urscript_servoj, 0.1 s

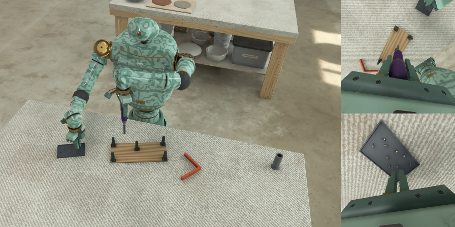R joints 53 16 -23 80 147 149 57, 573 -233 46, 0 0 -100, -99 14 0, 8. L joints 117 10 -86 77 -119 124 -30, 522 16 310, 0 -1 -100, -82 -57 0, 35. Torso joints 256. Base. Camera 1794 445 1441, -76 -12 -65, -21 98 7
servoj([0.9164, 0.2733, -0.3941, 1.3937, 2.5730, 2.6081, 0.9920]) # right
rq_move(236) # right
servoj([2.0459, 0.1798, -1.5054, 1.3382, -2.0794, 2.1595, -0.5245]) # left
rq_move(174) # left
set_torso([0.256])
set_base([0.000, 0.000, 0.0000])

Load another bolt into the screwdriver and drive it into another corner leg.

servoj([0.8779, 0.2329, -0.3434, 1.3664, 2.5477, 2.5434, 1.0270]) # right
rq_move(234) # right
servoj([2.0477, 0.1797, -1.5052, 1.3377, -2.0787, 2.1611, -0.5256]) # left
rq_move(197) # left
set_base([0.000, 0.000, 0.0002])
